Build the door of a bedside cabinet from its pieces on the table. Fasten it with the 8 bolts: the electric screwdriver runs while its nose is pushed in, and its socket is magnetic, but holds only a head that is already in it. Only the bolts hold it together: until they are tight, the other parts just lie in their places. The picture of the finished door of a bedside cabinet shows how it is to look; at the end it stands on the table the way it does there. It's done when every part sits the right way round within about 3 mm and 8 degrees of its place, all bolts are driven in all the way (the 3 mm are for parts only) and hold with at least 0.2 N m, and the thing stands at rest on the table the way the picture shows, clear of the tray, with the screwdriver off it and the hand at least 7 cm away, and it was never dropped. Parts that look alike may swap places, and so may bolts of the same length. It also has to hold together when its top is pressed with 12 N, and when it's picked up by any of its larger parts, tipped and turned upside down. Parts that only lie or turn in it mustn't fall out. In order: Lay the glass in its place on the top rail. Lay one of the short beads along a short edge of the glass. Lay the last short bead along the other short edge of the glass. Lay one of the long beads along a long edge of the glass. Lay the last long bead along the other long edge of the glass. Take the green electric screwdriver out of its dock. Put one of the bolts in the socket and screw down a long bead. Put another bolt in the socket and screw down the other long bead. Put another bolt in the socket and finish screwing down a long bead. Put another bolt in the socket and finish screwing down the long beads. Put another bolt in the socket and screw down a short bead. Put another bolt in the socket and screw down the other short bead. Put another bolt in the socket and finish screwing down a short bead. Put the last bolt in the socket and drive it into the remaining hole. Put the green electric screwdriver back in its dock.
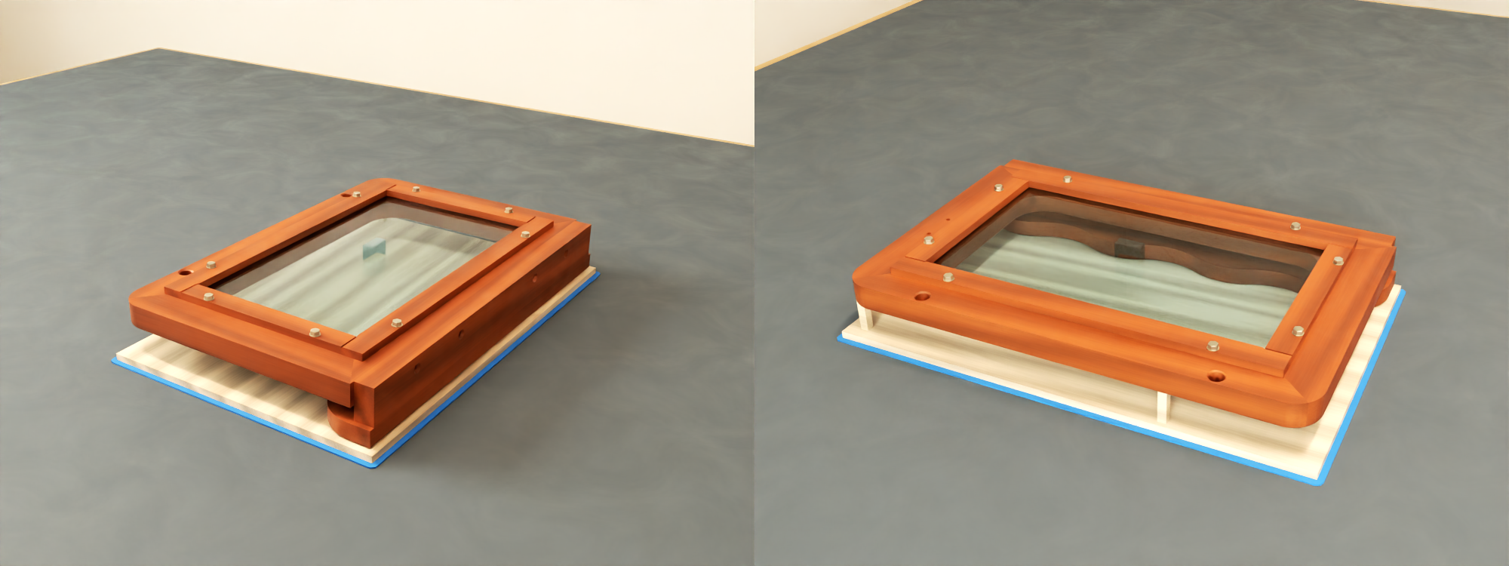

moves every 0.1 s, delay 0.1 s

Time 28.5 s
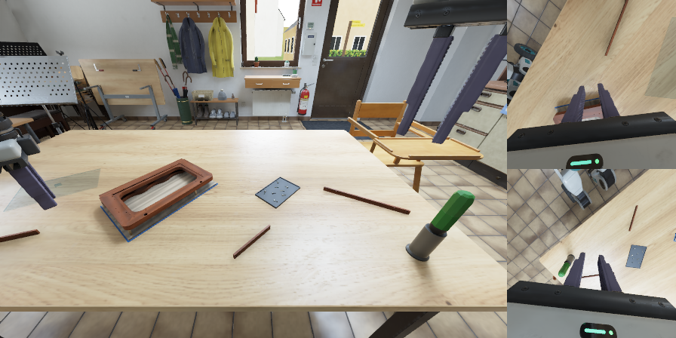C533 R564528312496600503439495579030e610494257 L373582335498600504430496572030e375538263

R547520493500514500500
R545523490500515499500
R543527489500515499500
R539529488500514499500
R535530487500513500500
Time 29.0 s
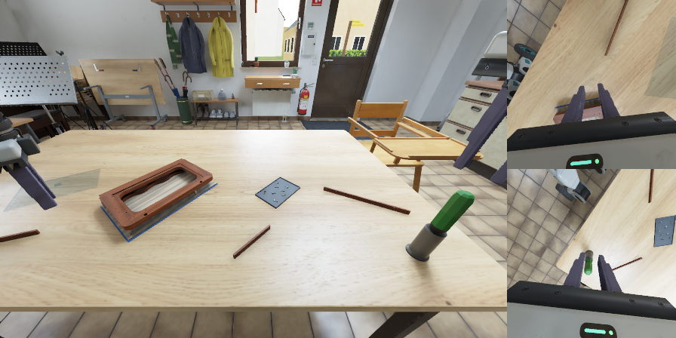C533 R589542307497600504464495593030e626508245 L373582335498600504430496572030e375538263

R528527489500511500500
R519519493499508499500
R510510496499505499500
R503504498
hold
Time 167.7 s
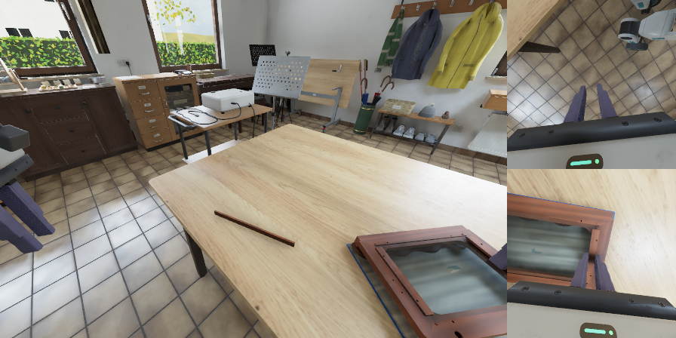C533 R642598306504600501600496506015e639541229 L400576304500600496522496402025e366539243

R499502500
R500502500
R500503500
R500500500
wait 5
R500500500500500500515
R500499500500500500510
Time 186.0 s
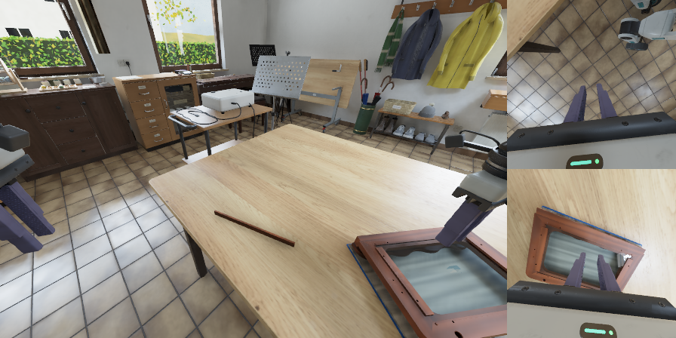C533 R606588317505600501595495530023e635533246 L400576304500600496522496402025e366539243

R449498515500490501500
R448499513500490501500
R448499511501490500500
R448500510501490501500e479488530
R449501509500490501500
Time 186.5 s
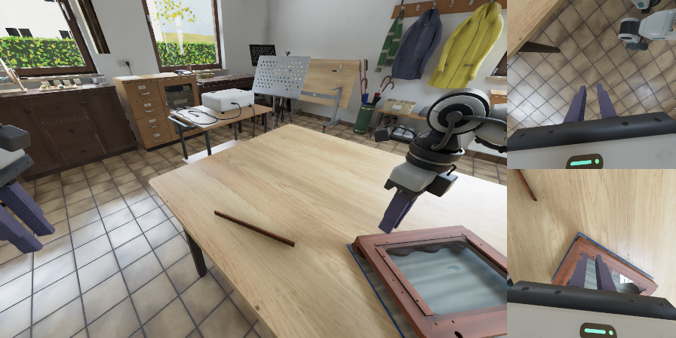C533 R577587324504600502588495548019e624527264 L400576304500600496522496402025e366539243

R449501510500489501500
R448503511500489501500
R447503511501490501500
R448503511501490500500e464494528
R449502512500490500500
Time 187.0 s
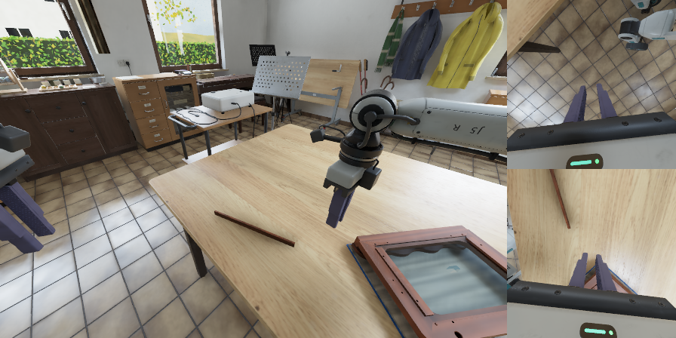C533 R547588330504600503576495565019e606523282 L400576304499600496522496402025e366539243

R449503511500490501500
R448504511501489501500
R449505512501489501500
R449506512500490500500
R449507512501490500500
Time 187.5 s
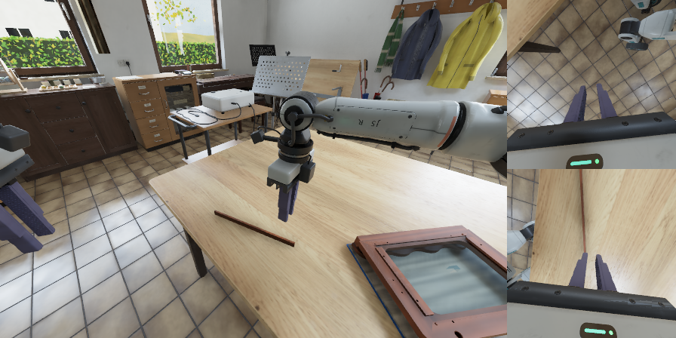C533 R517591337503600503562496579019e581524295 L400576304500600496522496402025e366539243

R451509512501490501500
R460516510501492501500
R472522507501495501500
R486522505501497501500
R497518502
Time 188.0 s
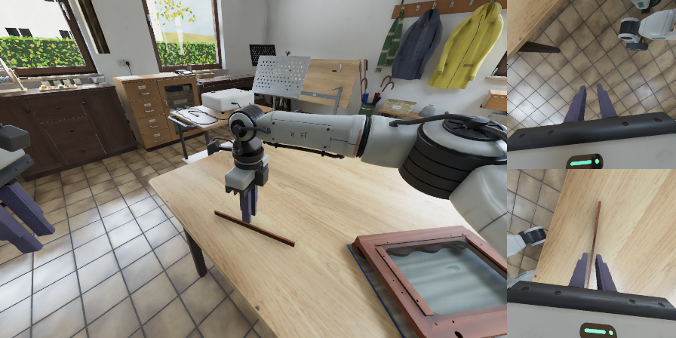C533 R498600342502600504551496586019e562531299 L400576304500600496522496402025e366539243

R500510500
R501503500
hold
hold
hold
R500500500
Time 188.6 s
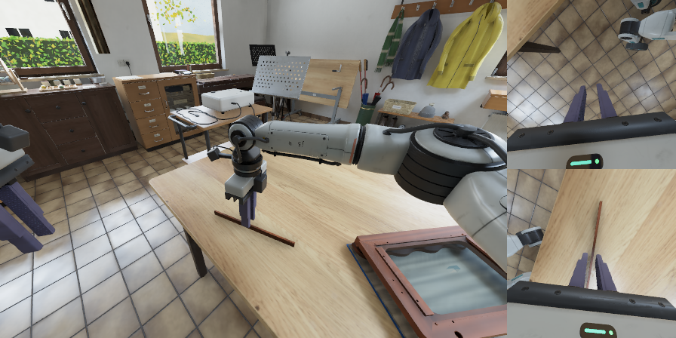C533 R498602342502600504551496586019e562532299 L400576304500600496522496402025e366539243

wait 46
R500503501
R501505501
R501506501
R501505500
R500505500
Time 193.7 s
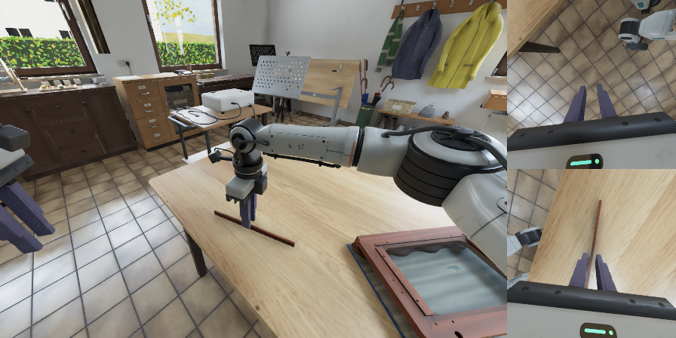C533 R498605342502600504551496586019e563533299 L400576304500600496522496402025e366539243

R500506500
R500506500
R500506500
R500505501
R501504501
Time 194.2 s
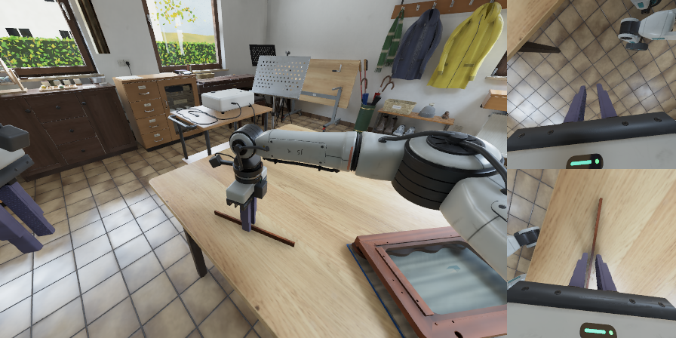C533 R498608342502600504551496586019e562535299 L400576304500600496522496402025e366539243

R501502502
R502500503
R502499503
R502498503
R502497504
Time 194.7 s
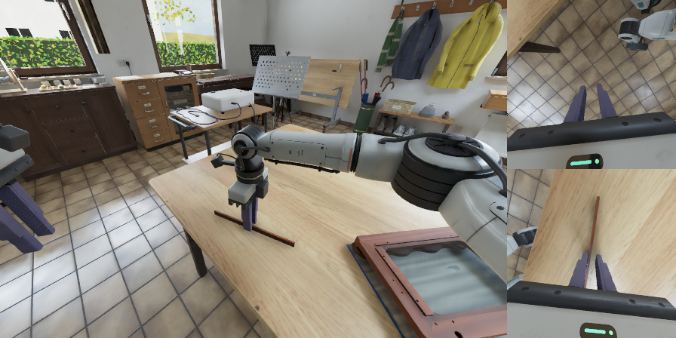C533 R499608344502600504551496586019e563535299 L400576304500600496522496402025e366539243

R502496504
R501498504
R501499504500500500515
hold
R500501499
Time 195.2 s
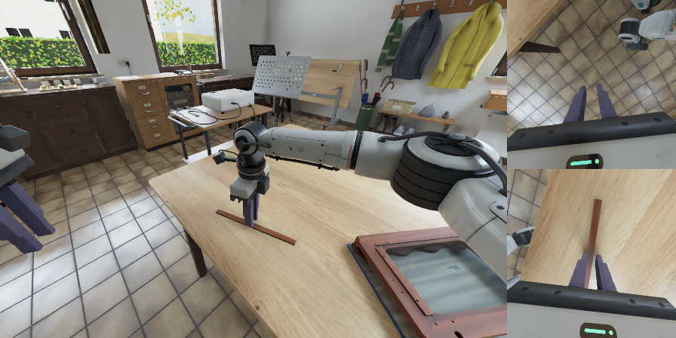C533 R500607346501600504551496586019e562535299 L400576304500600496522496402025e366539243

R499501498
R499502497
R499502498
R500503499
R500504499
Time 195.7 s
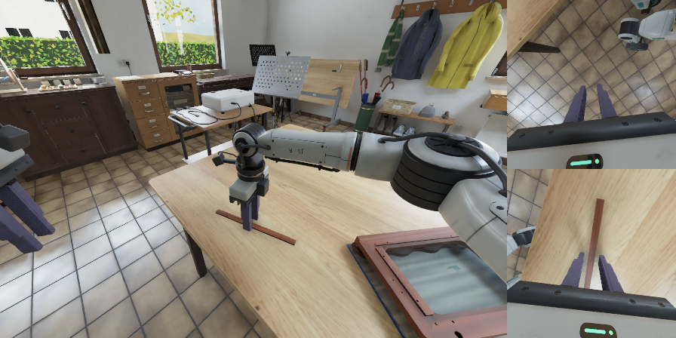C533 R499608344502600504551496586034e562535299 L400576304500600496522496402025e366539243

R500504500
R500503500
R500503500e498497500
R500503500
R500502500
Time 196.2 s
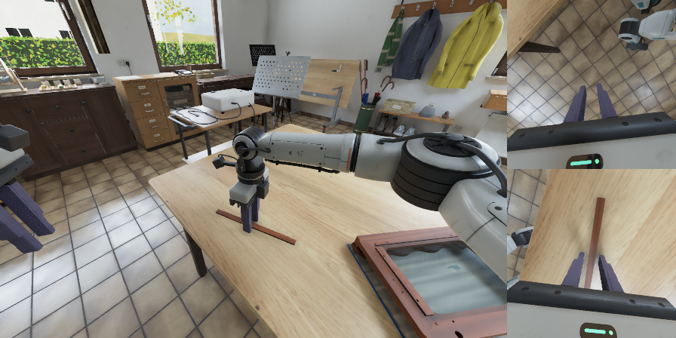C533 R500610344502600504551496586034e562535299 L400575304500600496522496402025e366539243

R499503500
R499505500
R500500500
hold
hold
hold
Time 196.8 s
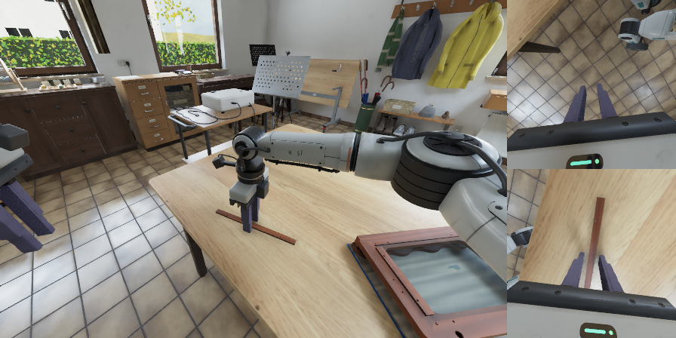C533 R500610344502600504551496586034e562535299 L400575304500600496522496402025e366539243

hold
hold
R499500500500500500477
hold
R500500500
hold
hold
hold
R500500500500500500496
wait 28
R500495500
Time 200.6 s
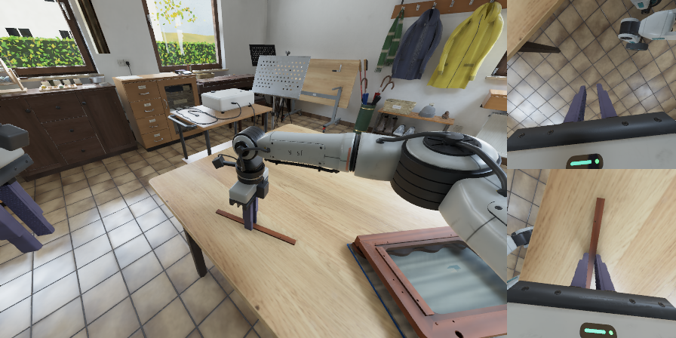C533 R499610344502600504551496586015e562535299 L400575304500600496522496402025e366539243

R500487500
R500478500
R501472500
R505470500500503499500
R509472498500506500500
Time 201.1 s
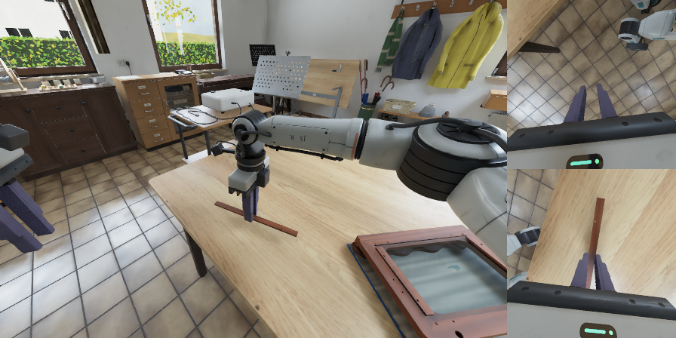C533 R500597344502600504552495585015e563529298 L400575304500600496522496402025e366539243

R519478496500513500500
R530485495499520500500
R539490493499526500500
R545492491499531500500
R548494490499533500500
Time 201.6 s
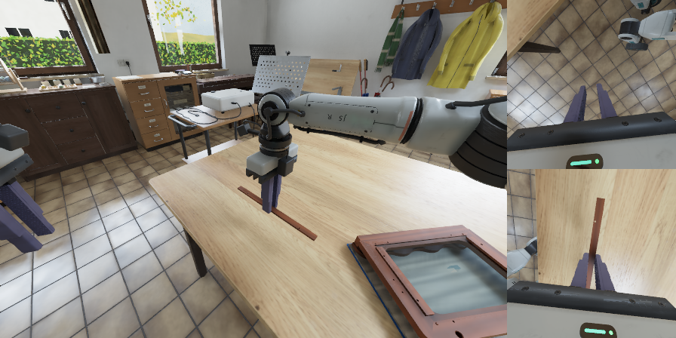C533 R520589341503600503583496556015e581523294 L400575304500600496522496402025e366539243

R550495491499534499500
R550496490499534499500
R550497490499534499500e539493478
R549498490499534500500
R549498490500533500500
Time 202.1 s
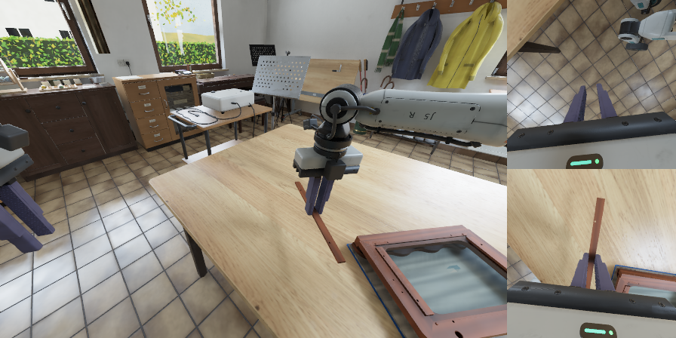C533 R549587333504600500600496493015e604520283 L400576304500600496522496402025e366539243

R550500491500533499500
R550501492499534499500
R549501491499534499500
R549502490499533499500
R549502491500533500500
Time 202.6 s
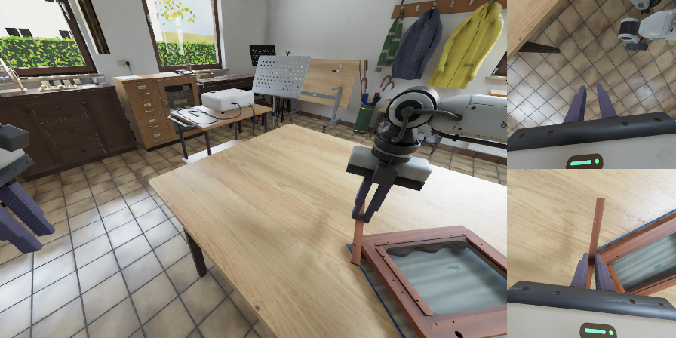C533 R578587325503600497575496434015e621523267 L400576304500600496522496402025e366539243

R550503491500534500500e521506471
R549505491500534499500
R548506491499533499500
R545507492499530499500
R540509493500526499500
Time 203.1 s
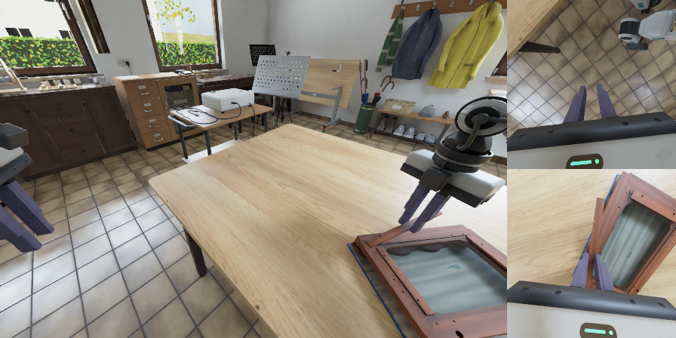C533 R603590318501600495521495402015e631528252 L400575304500600496522496402025e366539244

R527512495500517499500
R511515498500507500500
R502512500500502500500
hold
hold
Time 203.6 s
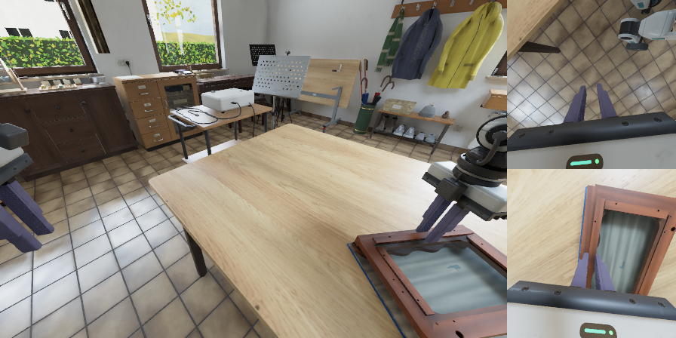C533 R610595316500600495504495400015e633531249 L400575304500600496522496402025e366539244

hold
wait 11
R500502500
R501503500
R501504500
R501504500
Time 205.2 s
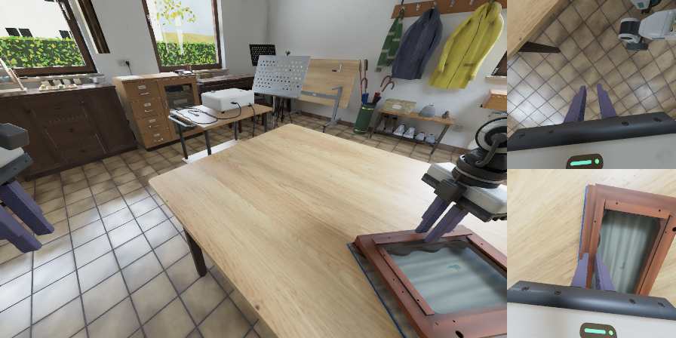C533 R610596316500600495505495400015e633531249 L400575304500600496522496402025e366539244

R500503500
R500502500
hold
R500502500
hold
R500502500
R500503500
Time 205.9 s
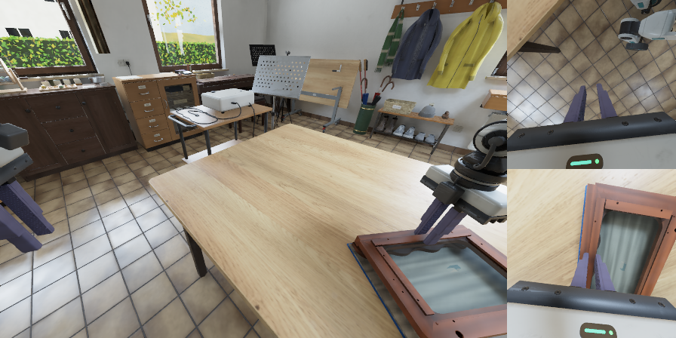C533 R610597316500600495505495400015e633532249 L400575304500600496522496402025e366539244

R500504500
R500500500
hold
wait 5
R500500499
R501500498
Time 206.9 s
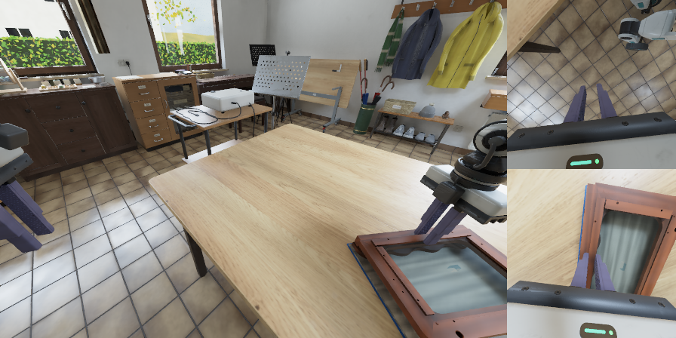C533 R610597316500600495505495400015e633532249 L400575304500600496522496402025e366539244

R501500498
R501501498
R500501499
R499501499
hold
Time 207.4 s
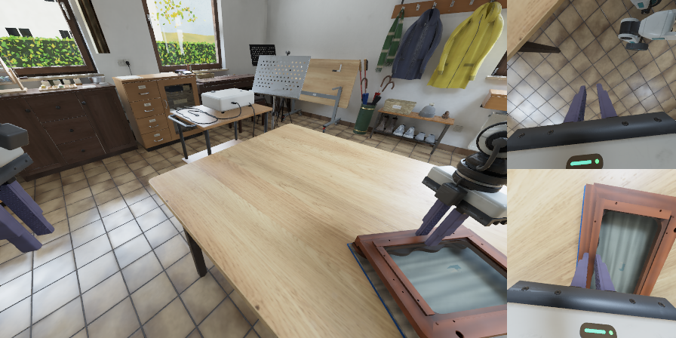C533 R611598315500600496505496400015e634532248 L400575304500600496522496402025e366539244

R500502500500500500515
R500501500500500500510
hold
hold
hold
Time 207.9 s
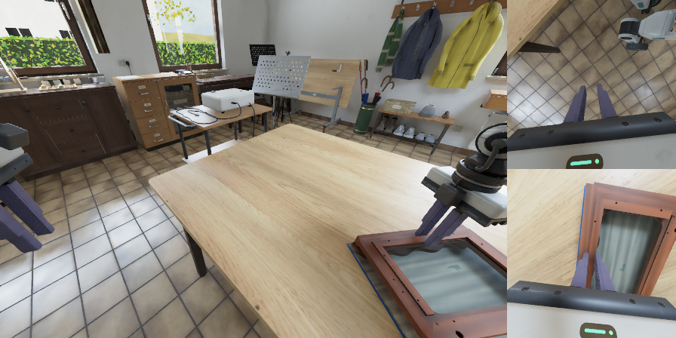C533 R611598315500600496505496400024e634532248 L400575304500600496522496402025e366539244

hold
hold
R500499500
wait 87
R500495500
R500487500
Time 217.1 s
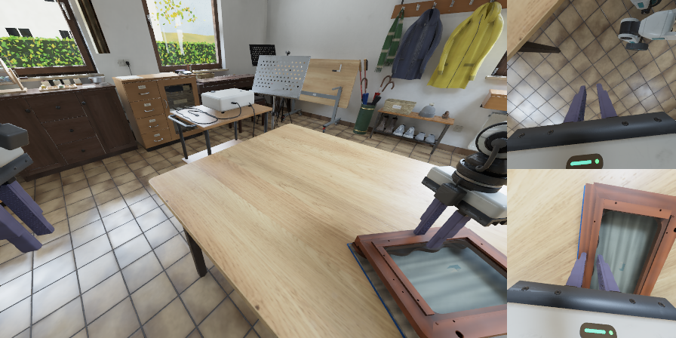C533 R611598315500600496505496400025e634532248 L400575304500600496522496402025e366539244

R505480499500503500500
R515476496500507500500
R527477493499513500495
R539481491499519500500
R547486489500522500494
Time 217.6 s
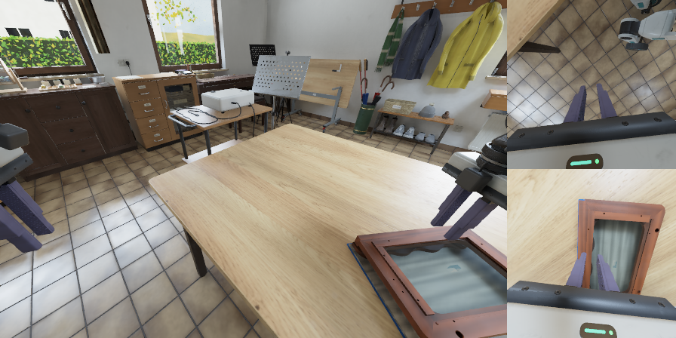C533 R619586313500600495489495401025e635532243 L400575304500600496522496402025e366539244

R550490488500523500504
R550493488500524499500
R551496488500524499500
R550499488499523499500
R547502489499522499500
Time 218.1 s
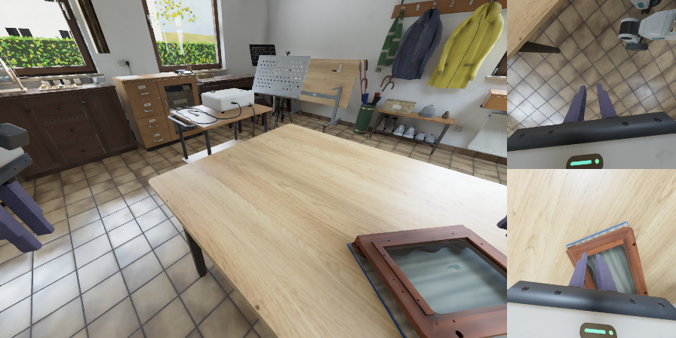C533 R645582306497600496447495416019e637535237 L400575304500600496522496402025e366539244

R538503491500518499500
R526503493500512499500
R514502496500506499500
R505501499500502499500
hold
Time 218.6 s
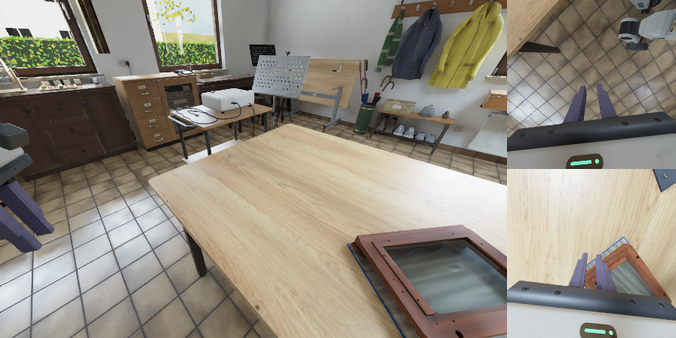C533 R659583302496600497428495431019e637536236 L400575304500600496522496402025e366539244

R500500501
hold
hold
B499500501
R498500503e499495502 L498500498500499500500 B493500509
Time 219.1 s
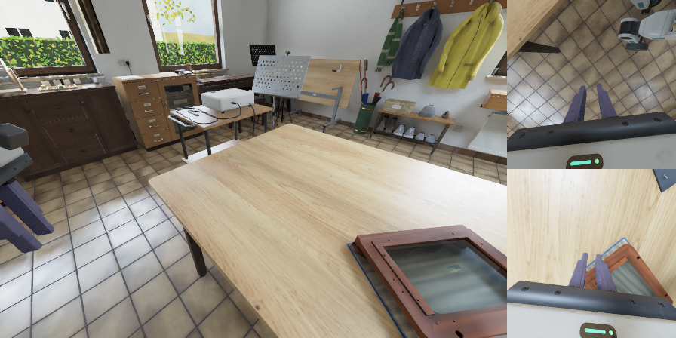C533 R659583302497600497427495431019e637535236 L400575304500600496522496402025e366539243

R492500512500498500500 L493500492500498500500 B483500523
R484498523500496500500 L485499483500496500500 B472499539
R478499529500494499500 L481500479501494500500 B462498551
R478499529500494499500 L482500479501494500500 B455498560
R481499523501495500500 L485499481500495500500 B451497566
